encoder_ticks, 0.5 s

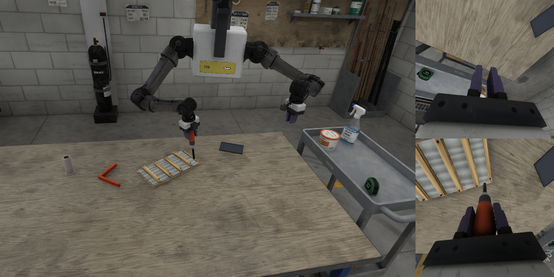R joints 41 33 -54 108 63 -101 17, 447 -140 216, -10 13 -99, -66 74 16, 35. L joints 41 61 -36 115 73 -106 159, 447 370 334, 0 0 -100, -88 -47 0, 14. Torso joints 461. Base. Camera 1647 -128 969, -84 5 -54, 2 100 6
2519,2424,1433,3276,2760,894,2245,35,2516,2742,1633,3353,2884,838,3852,14,461,0,0,2048

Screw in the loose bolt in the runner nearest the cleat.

2565,2422,1345,3313,2682,891,2313,0,2515,2742,1633,3353,2883,839,3852,14,461,0,0,2048
